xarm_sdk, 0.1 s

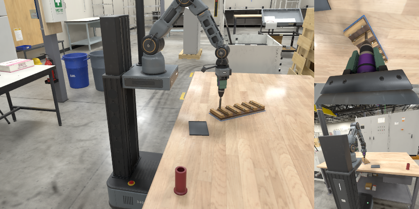R 463 -46 173, 5 2 -100, -26 97 0, 36. Base. Camera 436 -1423 616, -23 90 -38, 97 24 -3
arm.set_servo_cartesian([463.2, -46.4, 172.7, 179.9, 3.0, -165.1])
arm.set_gripper_position(324)
base.move(0.0, 0.0, 0.0)

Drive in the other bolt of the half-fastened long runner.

arm.set_servo_cartesian([463.9, -46.0, 169.8, 179.8, 3.2, -165.1])
arm.set_gripper_position(228)
